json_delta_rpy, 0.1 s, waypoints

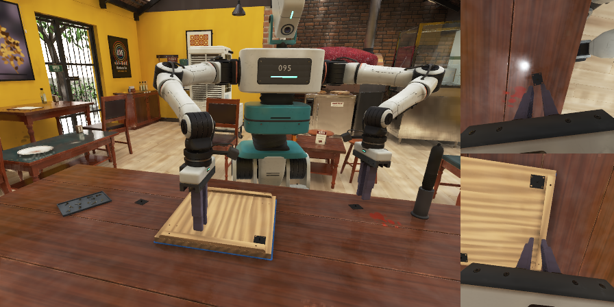R 575 -293 61, 1 -1 -100, 97 -25 1, 20. L 400 237 50, 1 0 -100, -100 -4 -1, 20. Base. Camera 1149 -231 440, -95 3 -31, 3 100 1

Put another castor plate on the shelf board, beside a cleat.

{"right": {"position": {"x": -60.6, "y": -63.3, "z": 0.4}, "rotation": {"roll": 0.0, "pitch": 0.7, "yaw": -3.7}}, "left": {"position": {"x": 0.0, "y": -0.3, "z": 0.1}, "rotation": {"roll": -0.2, "pitch": 0.2, "yaw": -0.3}}, "base": {"forward": 0.0, "left": -0.1, "turn_left": 0.0}}
